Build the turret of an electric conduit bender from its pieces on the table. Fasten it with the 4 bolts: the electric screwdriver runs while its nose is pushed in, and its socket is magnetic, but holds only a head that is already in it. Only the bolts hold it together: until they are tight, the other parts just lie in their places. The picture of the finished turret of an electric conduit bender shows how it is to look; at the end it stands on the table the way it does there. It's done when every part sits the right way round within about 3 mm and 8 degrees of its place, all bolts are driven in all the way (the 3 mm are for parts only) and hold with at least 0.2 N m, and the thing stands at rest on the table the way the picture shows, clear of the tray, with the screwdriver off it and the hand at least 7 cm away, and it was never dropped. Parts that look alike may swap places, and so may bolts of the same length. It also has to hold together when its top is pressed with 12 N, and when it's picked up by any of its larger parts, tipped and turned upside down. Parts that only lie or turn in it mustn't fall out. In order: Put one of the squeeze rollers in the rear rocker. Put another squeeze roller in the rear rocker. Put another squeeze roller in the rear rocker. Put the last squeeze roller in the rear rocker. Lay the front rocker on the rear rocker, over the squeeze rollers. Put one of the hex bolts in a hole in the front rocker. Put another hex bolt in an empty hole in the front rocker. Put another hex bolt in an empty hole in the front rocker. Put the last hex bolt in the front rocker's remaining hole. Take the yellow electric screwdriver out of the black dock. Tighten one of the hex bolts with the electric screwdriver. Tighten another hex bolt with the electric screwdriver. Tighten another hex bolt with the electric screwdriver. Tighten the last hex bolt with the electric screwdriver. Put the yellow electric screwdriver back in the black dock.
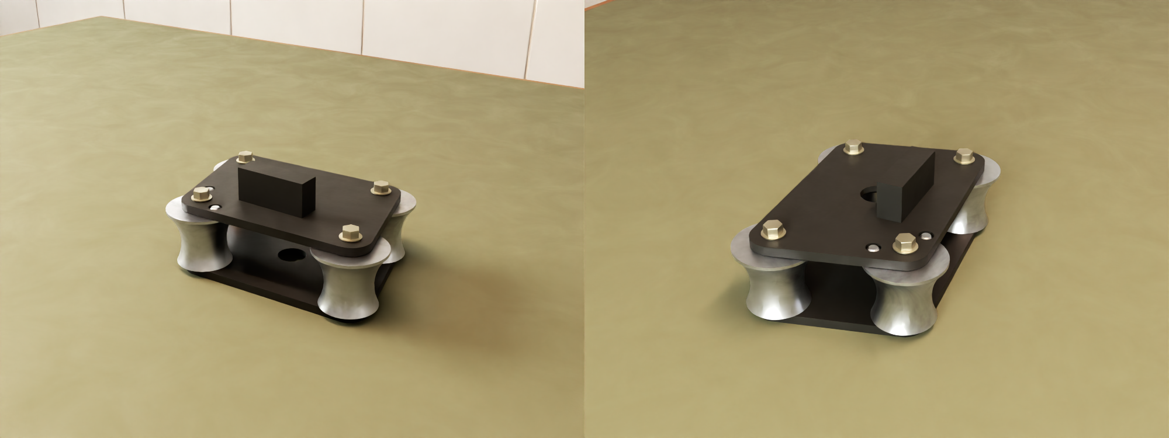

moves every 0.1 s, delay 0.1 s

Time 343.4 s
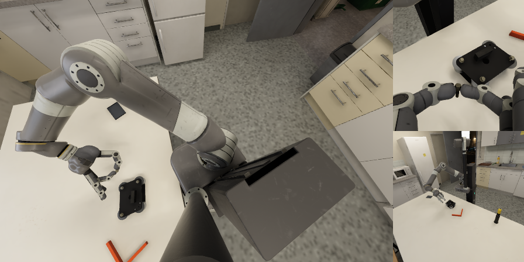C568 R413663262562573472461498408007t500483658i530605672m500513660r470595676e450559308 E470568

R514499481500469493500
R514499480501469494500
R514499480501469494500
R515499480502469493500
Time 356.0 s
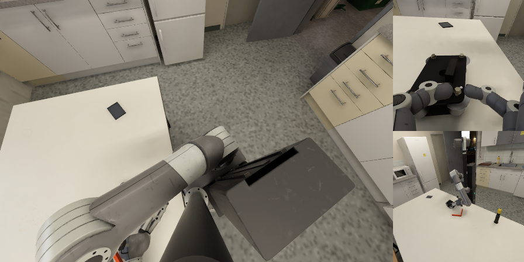C568 R434675227478538590597501523017t500479658i530619662m500519660r470624657e453573228 E470568

R501481500500500499500
R501484500
R501490500
R500496500
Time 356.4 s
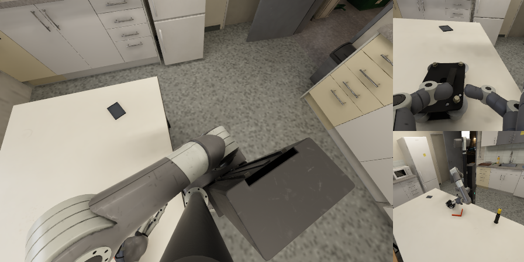C568 R434668227478538590597500524017t500479658i530619662m500519660r470624657e456567230 E470568

R500499500
hold
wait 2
R500500499 B497500504
R502500496500499500500 B491500514
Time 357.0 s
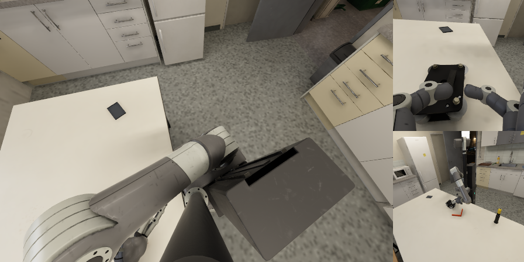C568 R434667227478538590597500523017t500479658i530619662m500519660r470624657e457566230 E470568

R505499490500497500500 B484500526
R508499485500495501500 B477499538
R509500484500495501500e506503491 B470499550
R509500483500495500500 B464498557
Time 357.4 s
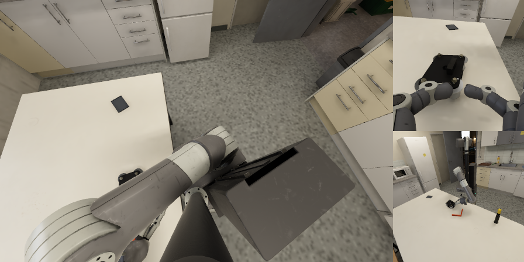C568 R435667223475538589596500527017t500479658i530619662m500519660r470624657e459566227 E470568

R508500486500495500500 B460498565
R508500488500496500500 B456497570
R506500491500497500500 B454497574
R504499493500498500500 B453497575
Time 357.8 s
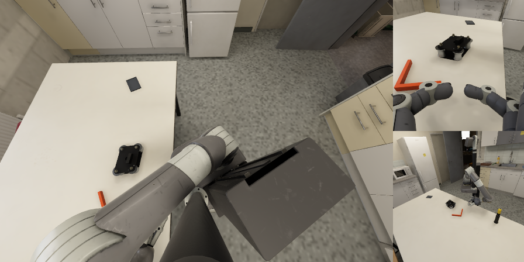C568 R438667217469538587594500534017t500479658i530619662m500519660r470624657e461567224 E470568

R502499497 B453497574
B455497572
R500500502 B458497567
R498500506500501500500 B462498559
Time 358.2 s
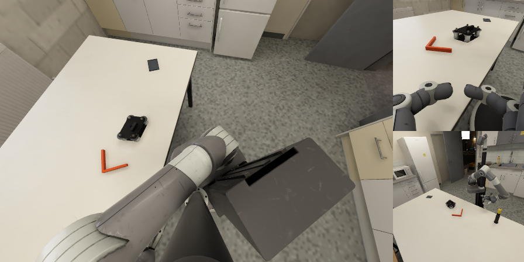C568 R439666215467538586594500535017t500479658i530619662m500519660r470624657e462567223 E470568

R496500509500502500500 B467498550
R494500512500503500500 B474498542
R493500514500504500500 B481499530
R492500516500505500500 B488499517
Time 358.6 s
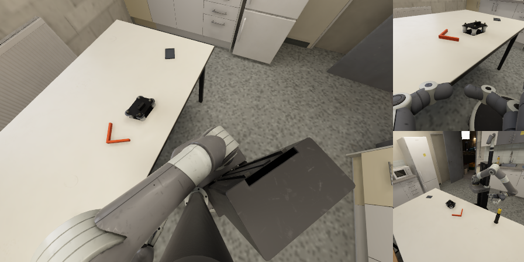C568 R438666218470538587594500533017t500479658i530619662m500519660r470624657e461567225 E470568

R491500518500505500500e489499513
R492500516500505500500
R494500512499504500500
R498500506
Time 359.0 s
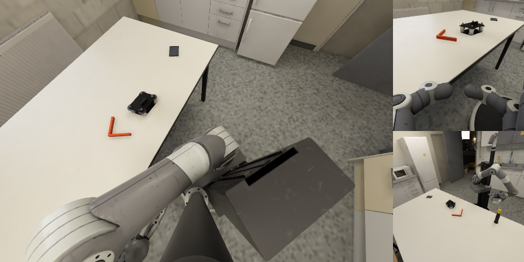C568 R435667225476538589597500526017t500479658i530619662m500519660r470624657e457567229 E470568

R500499502500501500500
hold
hold
hold
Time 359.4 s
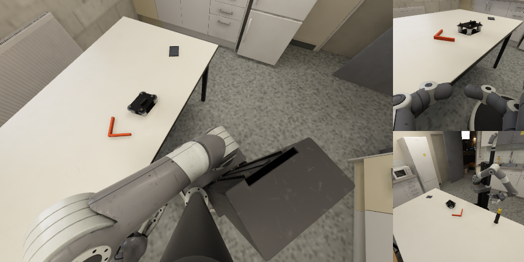C568 R434667227478538590597500524017t500479658i530619662m500519660r470624657e456566231 E470568

R500500501
hold
R500500500
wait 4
E509500
E532500
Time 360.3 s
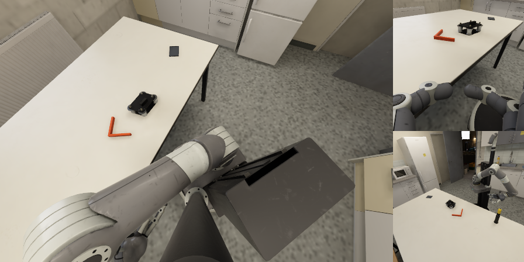C568 R434667227478538590597500523017t500479658i530619662m500519660r470624657e456566231 E470568

E564500
E593500
E607500
E600500
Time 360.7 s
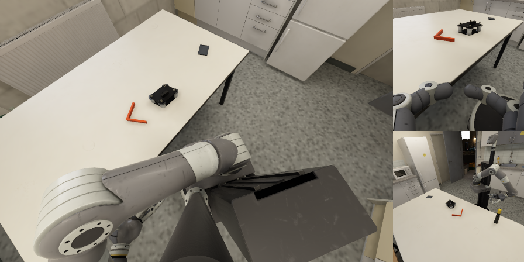C568 R434667247504538592600500495017t500479658i530619662m500519660r470624657e457566244 E486568

E575500
hold
hold
hold
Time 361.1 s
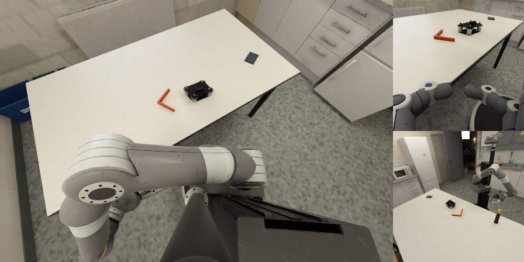C568 R441667267533538586594500465017t500479658i530619662m500519660r470624657e462566257 E504568

hold
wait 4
R500498500
R500491500
R500481500500501500500
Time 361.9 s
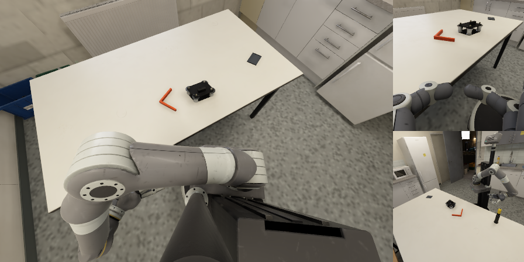C568 R442666267534538586593500464017t500479658i530619662m500519660r470624657e462566258 E505568

R497469501498506501500
R493460503495512502500
R488466507492520504500
R485478509490526506500e503496525
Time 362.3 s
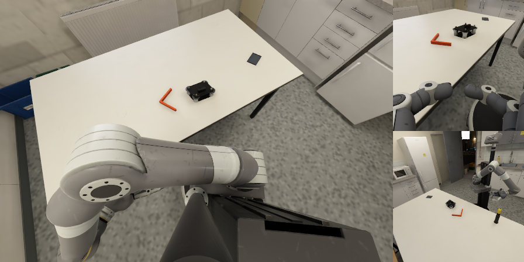C568 R440654268541542581589500455017t500479658i530619662m500519660r470624657e468558259 E505568

R483487510490528507500
R483489510491529509500
R485490509493529510500i500503497
R485490510493528510500i500506495
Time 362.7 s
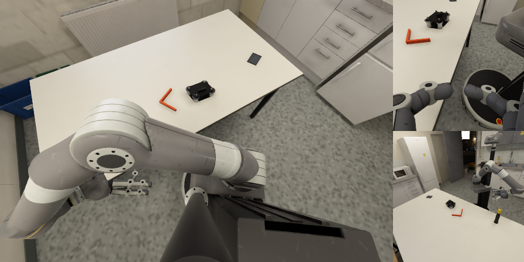C568 R435647270563559551563500423017t500479658i530619662m500519660r470624657e469557270 E505568

R485491510494528511500i500503497
R486491510495529512500e509500534
R486491509497529513500i500503497
R486490510498529513500i500504497
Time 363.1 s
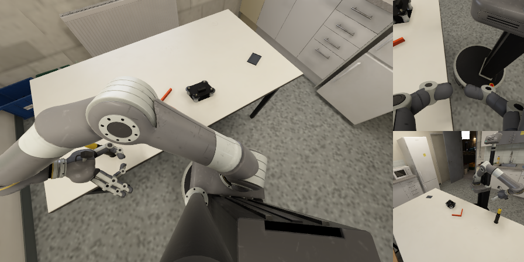C568 R428643273566573517525500403017t500479658i530621660m500519660r470624657e471557283 E505568

R486490509499528513500
R485490509500528513500
R484489508502529513500
R484489508503529513500
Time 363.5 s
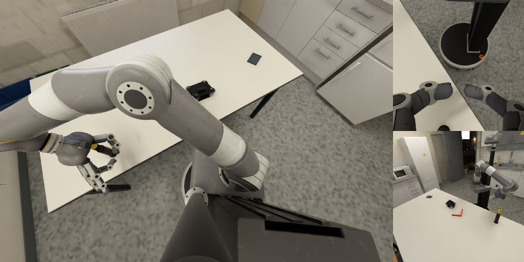C568 R421639276552585490481500402017t500479658i530625657m500519660r470624657e479554294 E505568

R483488509505529513500
R481487509506529512500
R479486509507528511500
R477485510508528510500
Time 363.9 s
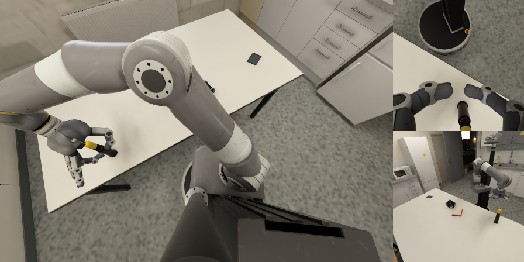C568 R412635279528594479441499419017t500479658i530625657m500519660r470624657e488547297 E505568

R471482512510529509500
R466479514511528508500
R462478515510525507500
R460478516509521505500
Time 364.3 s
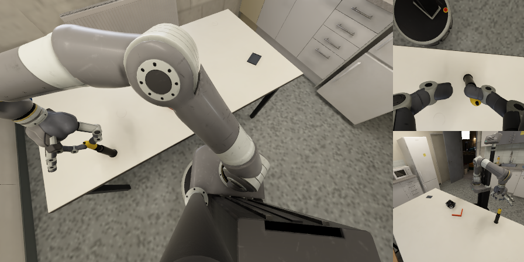C568 R398627285507599485412499452017t500479658i530625657m500519660r470624657e490544293 E505568

R463487514508518504500
R468500511507515503500
R479513508505510502500
R489523505503505501500
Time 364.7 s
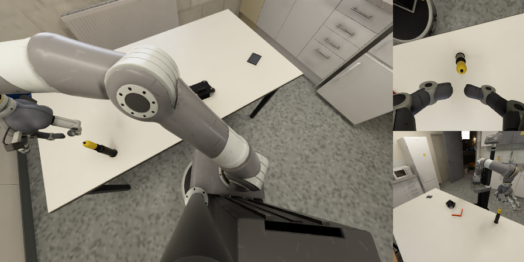C568 R382621292499600496402498479017t500479658i530625657m500519660r470624657e480550289 E505568

R496523502
R499516500
R500508500501500501500
hold
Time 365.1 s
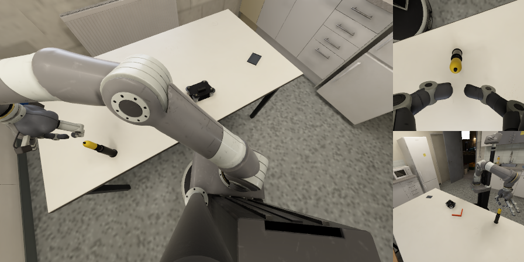C568 R379630293498600498401498483017t500479658i530625657m500519660r470624657e477553289 E505568

R500500499
hold
hold
Rt500497503i500498502m500503503
Rt500483514i500490507m500517513
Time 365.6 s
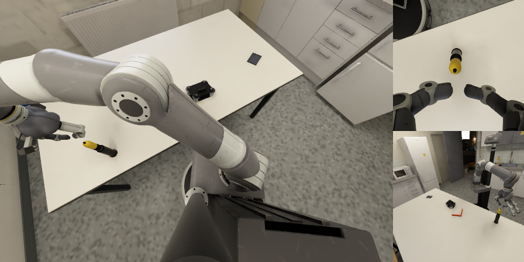C568 R379630293498600499401498483017t500479658i530625657m500519660r470624657e478553289 E505568

Rt500459521i500478515m500543520
Rt500442516i500472517m500558515
Rt500444505i500476513m500552504
Rt500467499
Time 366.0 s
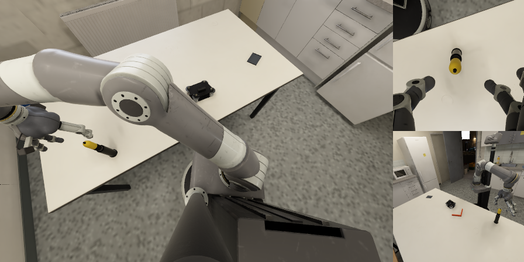C568 R379630293498600499401498483110t500435680i530601673m500569681r470624657e478553289 E505568

Rt500484497m500514497
Rt500493498
Rt500495498i500499501
Rt500497499
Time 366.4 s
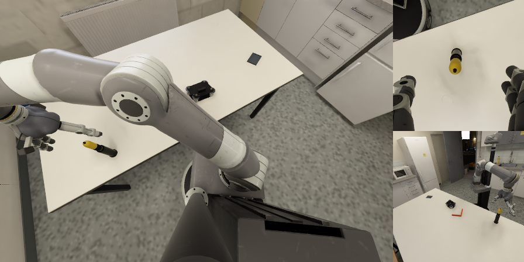C568 R379630293498600499401498483152t500409677i530591677m500590678r470624657e478553289 E505568

hold
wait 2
R501501500t500503500i500496500m500496500
R502507500t500512500i500488500m500488500
R504514500m500488500
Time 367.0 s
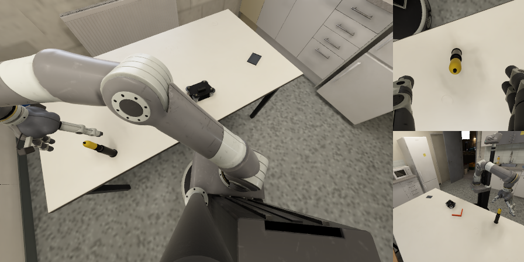C568 R379631293498600499401498483152t500408676i530590678m500589678r470624657e478553289 E505568

R505520500t500510499i500490499m500489500
R505523500t500508499i500489499m500489500
R503523500t500507500i500489500m500488500
R501522501t500507500i500488500m500488500
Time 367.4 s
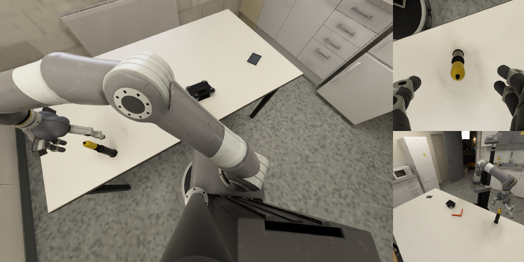C568 R380639293498600499401498483130t500421676i530574678m500574678r470624657e478553291 E505568

R500522500t500507500i500487500m500488500
R501522500t500507499i500488500m500488500e496507507
R501518500500500500500t500508499i500488500m500488500
R500513500t500509500i500488500m500488500
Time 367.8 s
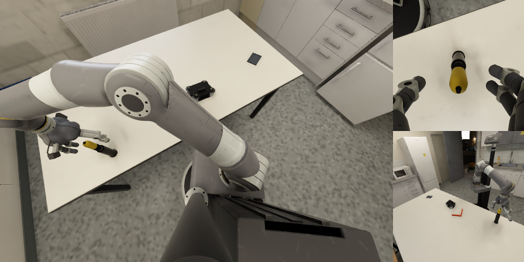C568 R381649293498600499401498483106t500429676i530559678m500559678r470624657e477555293 E505568

R500506500t500510500i500488500m500488500
Rt500510500i500488500m500488500
Rt500511500i500490500m500495500
R501500500t500504500i500495500m500495500
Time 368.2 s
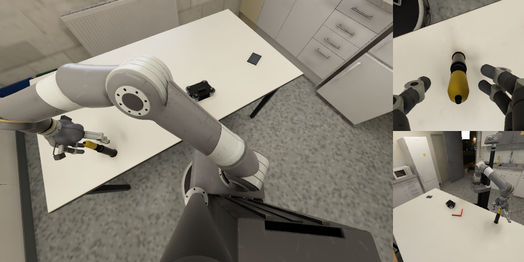C568 R381652293498600499401498483082t500439676i530545678m500545678r470624657e476556294 E505568

Rt500503500i500495500m500495500
Rt500505500i500495500
Ri500495500m500495500
Rt500505500i500495500m500495500
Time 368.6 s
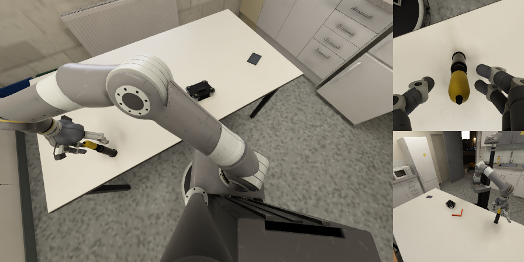C568 R381653293498600499401498483071t500445676i530538678m500539678r470624657e477556294 E505568

Rt500505500i500495500m500495500
Rt500505500i500495500m500495500
Rt500505500i500495500m500495500
Rt500505500i500495500m500495500
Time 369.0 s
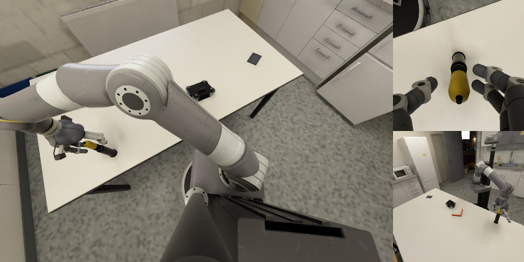C568 R381653293498600499401498483059t500451676i530532678m500533678r470624657e477556294 E505568

Rt500505500i500495500m500495500
Rt500505500i500495500m500495500
Rt500505500i500495500m500495500
Rt500505500i500495500m500495500
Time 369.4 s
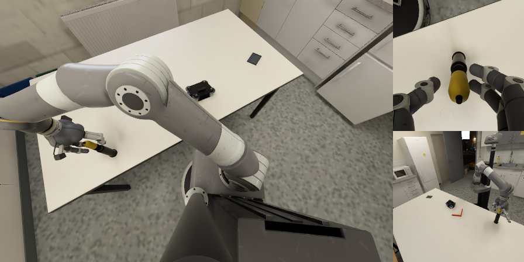C568 R381653293498600499401498483048t500456676i530526678m500528678r470624657e477556294 E505568

Rt500505500i500495500m500495500
Rt500505500i500495500m500495500
Rt500506500i500495500m500495500
Rt500506500i500495500m500500499
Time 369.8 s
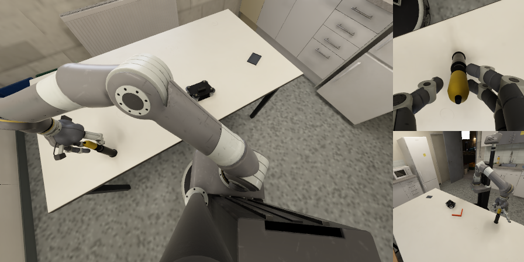C568 R381653293498600499401498483038t500461676i530521678m500522678r470624657e477556294 E505568

Rt500506500i500495500m500501500
Rt500506500i500495500
Rt500506500i500495500
Rt500506500i500495500
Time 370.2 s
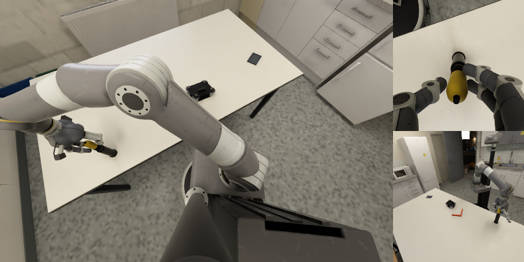C568 R381653293498600499401498483031t500468676i530515678m500522678r470624657e477556294 E505568

Rt500506500i500495500
Rt500506500i500494500
Rt500501499i500499499m500498499
Rt500507497i500494497m500493498r500497503
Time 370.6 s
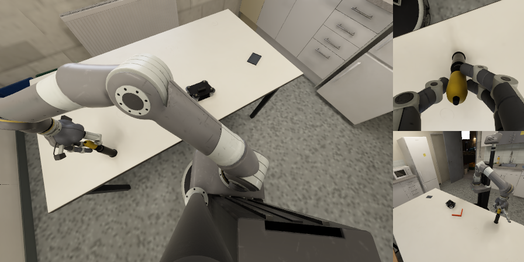C568 R381653293498600499401498483026t500473676i530511679m500523679r470624657e477556294 E505568

Rt500514494i500488494m500488496r500494505
Rt500520492i500484492m500484494r500493506
Ri500485493r500492506
Rr500492506
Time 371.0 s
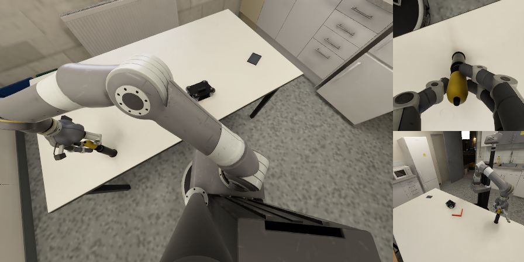C568 R381653293498600499401498483022t500476675i530509677m500521678r470620661e477556294 E505568

Rr500492506
Rr500492505
Rr500492505
Rr500492505
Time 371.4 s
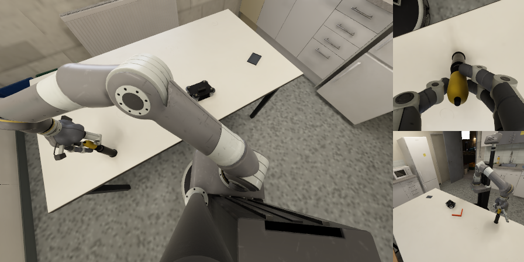C568 R381653293498600499401498483021t500476675i530509677m500520678r470610668e477556294 E505568

Rr500492505
Rr500492504
Rr500494503
Rr500495502
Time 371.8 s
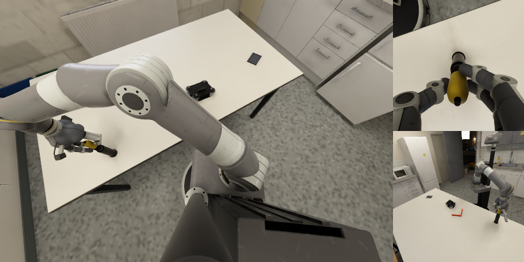C568 R381653293498600499401498483021t500476675i530509677m500520678r470601674e477556294 E505568

Rr500496502
hold
hold
hold
hold
hold
hold
hold
hold
hold
hold
hold
hold
Rm500484495
hold
hold
hold
hold
hold
hold
Rm500484494
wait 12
Rt500517494
hold
hold
